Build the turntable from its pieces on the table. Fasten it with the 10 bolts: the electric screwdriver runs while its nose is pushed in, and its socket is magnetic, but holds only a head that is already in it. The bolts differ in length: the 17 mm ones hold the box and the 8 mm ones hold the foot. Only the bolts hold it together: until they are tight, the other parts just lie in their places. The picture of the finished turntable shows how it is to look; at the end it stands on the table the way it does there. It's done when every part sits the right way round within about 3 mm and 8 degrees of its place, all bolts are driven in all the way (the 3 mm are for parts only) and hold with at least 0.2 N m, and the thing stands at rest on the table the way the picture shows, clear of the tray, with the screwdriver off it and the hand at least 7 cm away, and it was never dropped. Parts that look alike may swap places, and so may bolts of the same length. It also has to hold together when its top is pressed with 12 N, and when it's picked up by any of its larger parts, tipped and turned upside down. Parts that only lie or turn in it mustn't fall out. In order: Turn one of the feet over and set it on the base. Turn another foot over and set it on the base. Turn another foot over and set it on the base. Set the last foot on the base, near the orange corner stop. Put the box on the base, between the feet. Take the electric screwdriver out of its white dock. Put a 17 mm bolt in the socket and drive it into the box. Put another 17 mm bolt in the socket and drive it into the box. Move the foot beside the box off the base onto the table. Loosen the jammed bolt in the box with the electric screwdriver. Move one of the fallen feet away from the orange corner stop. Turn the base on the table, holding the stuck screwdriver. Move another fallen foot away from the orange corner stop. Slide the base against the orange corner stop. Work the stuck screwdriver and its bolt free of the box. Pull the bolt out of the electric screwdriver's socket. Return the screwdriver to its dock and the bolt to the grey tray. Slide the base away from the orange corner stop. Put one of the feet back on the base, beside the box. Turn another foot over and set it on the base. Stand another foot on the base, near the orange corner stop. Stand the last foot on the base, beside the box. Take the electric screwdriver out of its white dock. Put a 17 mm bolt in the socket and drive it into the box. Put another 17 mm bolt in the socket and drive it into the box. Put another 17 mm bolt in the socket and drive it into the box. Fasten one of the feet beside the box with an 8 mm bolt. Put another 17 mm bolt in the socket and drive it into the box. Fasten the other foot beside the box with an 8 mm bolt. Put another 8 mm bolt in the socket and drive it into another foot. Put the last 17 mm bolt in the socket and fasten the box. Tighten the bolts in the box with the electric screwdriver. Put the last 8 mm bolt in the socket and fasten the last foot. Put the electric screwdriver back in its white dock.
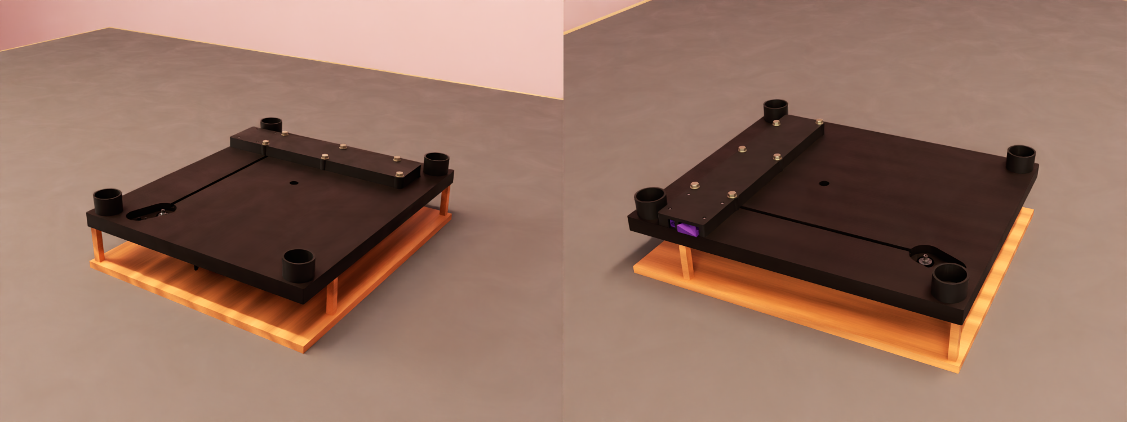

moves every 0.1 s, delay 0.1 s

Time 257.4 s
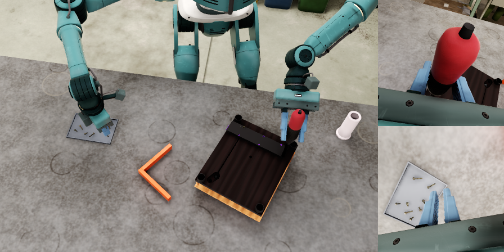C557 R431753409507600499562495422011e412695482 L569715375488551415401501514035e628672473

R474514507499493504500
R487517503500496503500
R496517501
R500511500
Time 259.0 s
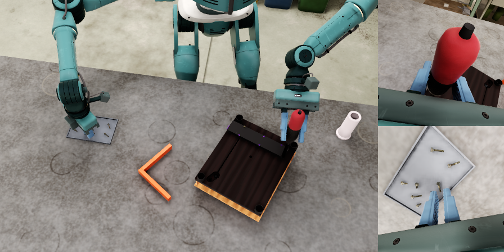C557 R421761411503600499568498427011e410697484 L569715375488551415401501514035e628672473

hold
hold
hold
hold
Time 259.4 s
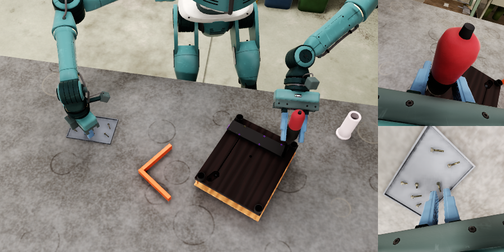C557 R421761411503600499568498427011e410697484 L569715375489551415401501514035e628672473

hold
hold
hold
hold
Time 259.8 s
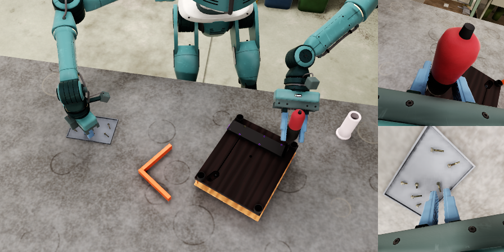C557 R421761411503600499568498427011e410697484 L570715375489551415401502514035e628672473

hold
hold
hold
hold
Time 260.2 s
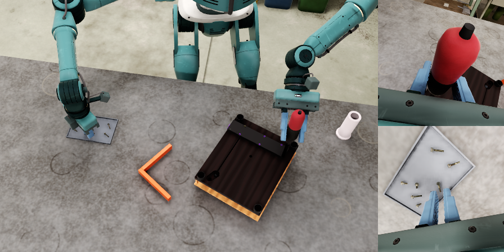C557 R421761411503600499568498427011e410697484 L570715375489551415401501514035e628672473

hold
hold
hold
hold
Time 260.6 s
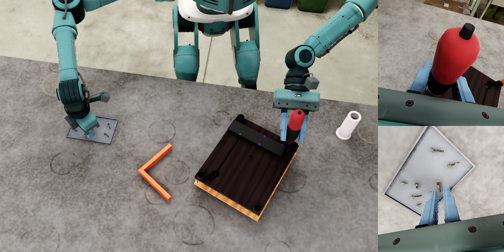C557 R421761411503600499568498427011e410697484 L569715375489551415401501514035e628672473

hold
hold
hold
hold
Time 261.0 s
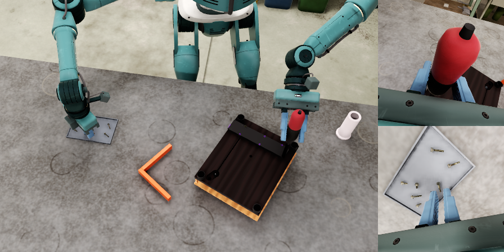C557 R421761411503600499568498427011e410697484 L570715375489551415401502514035e628672473

hold
hold
hold
hold
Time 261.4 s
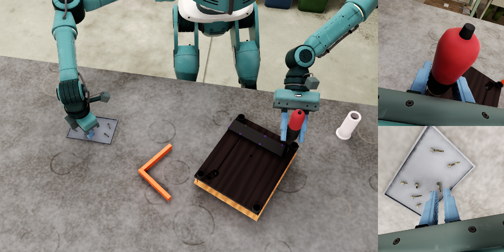C557 R421761411503600499568498427011e410697484 L569715375488551415401501514035e628672473

hold
hold
hold
hold
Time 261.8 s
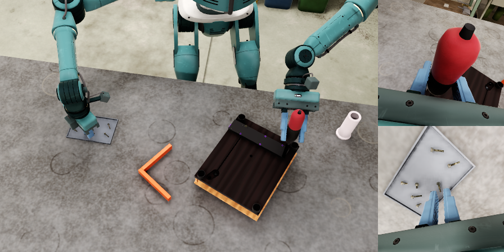C557 R421761411503600499568498427011e410697484 L569715375488551415401501514035e628672473

hold
hold
hold
hold
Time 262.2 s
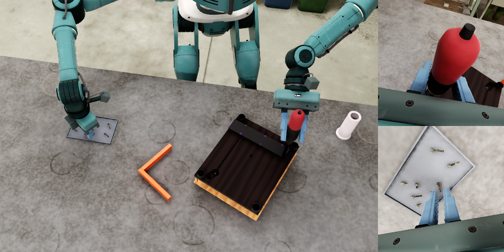C557 R421761411503600499568498427011e410697484 L569715375488551415401501514035e628672473

hold
hold
hold
hold
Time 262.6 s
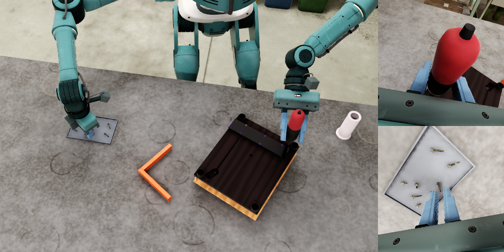C557 R421761411503600499568498427011e410697484 L569715375488551415401501514035e628672473

hold
hold
hold
hold
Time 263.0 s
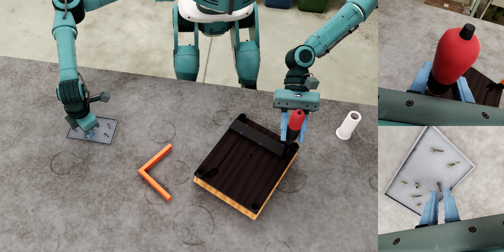C557 R421761411503600499568498427011e410697484 L569715375488551415401501514035e628672473

hold
hold
hold
L500498501
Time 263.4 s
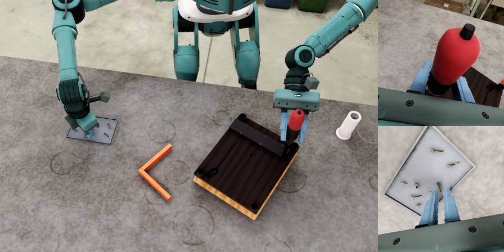C557 R421761411503600499568498427011e410697484 L569715375488551415401501514035e628672473

L500499501
L501500501
L500501502
L500501502
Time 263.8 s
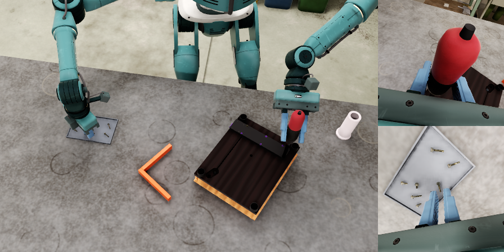C557 R421761411503600499568498427011e410697484 L570716375489551415401502514035e628673473

L500501502
L500500501
L500500501
L500501502
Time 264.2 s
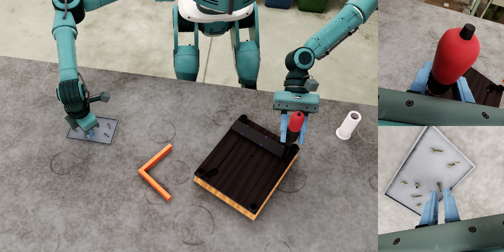C557 R421761411503600499568498427011e410697484 L570718375488551415401501514035e629674473

L500501502
L499501502
L499501501
L499501501
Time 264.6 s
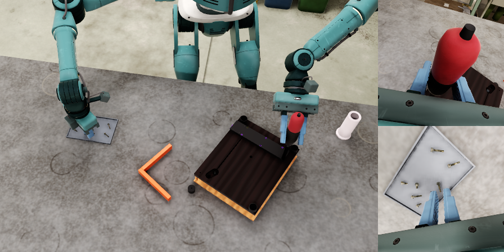C557 R421761411503600499568498427011e410697484 L570719375488550414401501514035e629675472

L499501502
L499501502
L499501502
hold
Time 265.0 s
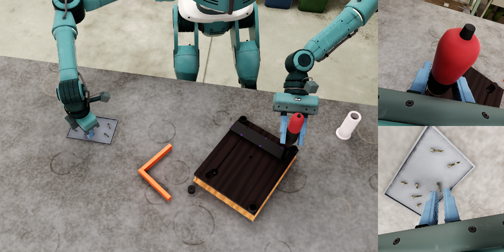C557 R421761411503600499568498427011e410697484 L570720375488551415401500514035e629675472

L498501501
hold
L498501501
L499502501
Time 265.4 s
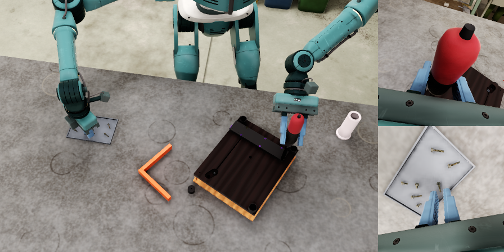C557 R421761411503600499568498427011e410697484 L570720375488551415401500514035e629676472

hold
L498502501
hold
hold
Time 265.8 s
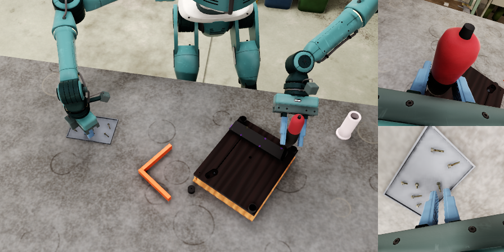C557 R421761411503600499568498427011e410697484 L570721375488551415401500514035e629676472

hold
hold
hold
hold
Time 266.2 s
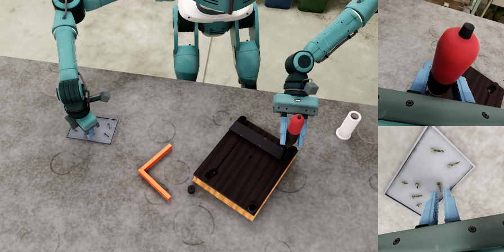C557 R421761411503600499568498427011e410697484 L570721375488551415401500514035e629676472

hold
hold
hold
hold
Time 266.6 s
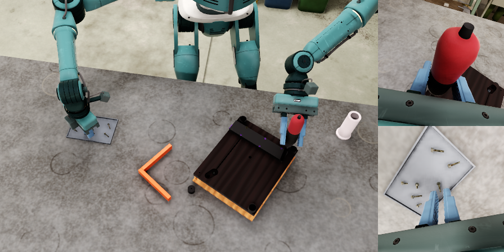C557 R421761411503600499568498427011e410697484 L570721375488551415401500514035e629676472

hold
hold
hold
hold
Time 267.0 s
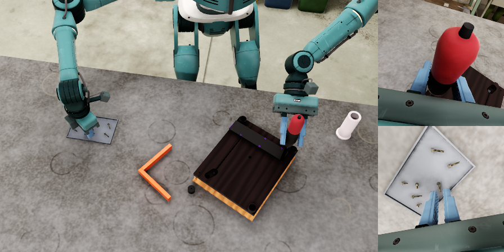C557 R421761411503600499568498427011e410697484 L570721375488551415401500514035e629676472

hold
hold
hold
hold
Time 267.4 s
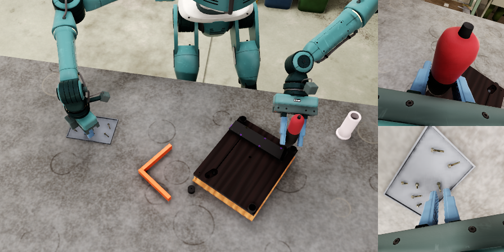C557 R421761411503600499568498427011e410697484 L570721375488550414401500514035e629676472

hold
hold
hold
hold
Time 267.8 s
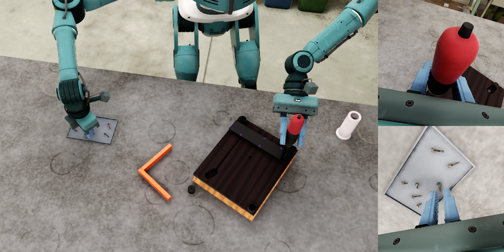C557 R421761411503600499568498427011e410697484 L570721375488550414401501514035e629676472

hold
hold
hold
hold
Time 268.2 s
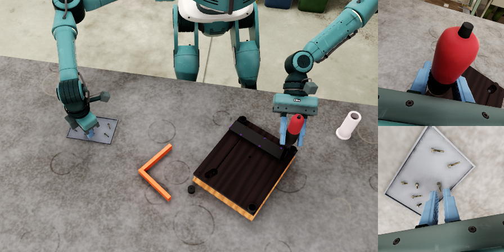C557 R421761411503600499568498427011e410697484 L570721375488550414401501514035e629676472

hold
hold
hold
hold
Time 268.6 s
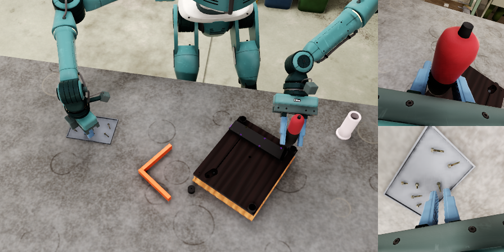C557 R421761411503600499568498427011e410697484 L570721375488550414401501514035e629676472

hold
hold
hold
hold
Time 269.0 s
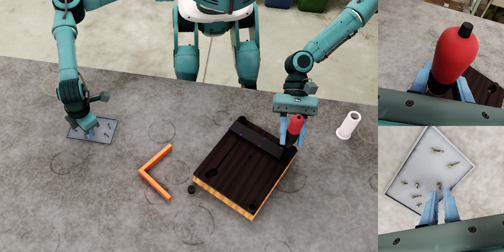C557 R421761411503600499568498427011e410697484 L570721375488550414401501514034e629676472

hold
hold
hold
hold
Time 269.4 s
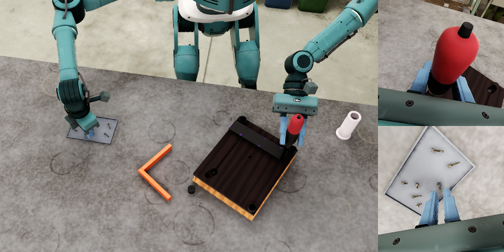C557 R421761411503600499568498427011e410697484 L570721375488550414401501514034e629676472

hold
hold
hold
hold
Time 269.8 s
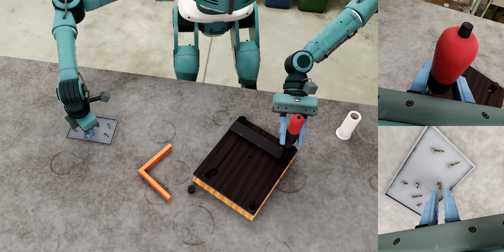C557 R421761411503600499568498427011e410697484 L570721375488550414401501514034e629676472

hold
hold
hold
hold
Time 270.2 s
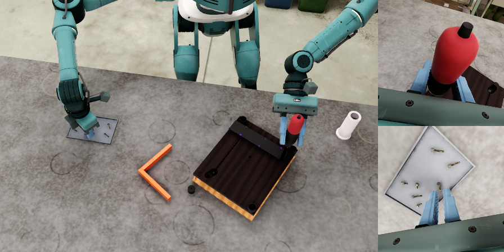C557 R421761411503600499568498427011e410697484 L570721375488550414401501514034e629676472

hold
hold
hold
hold
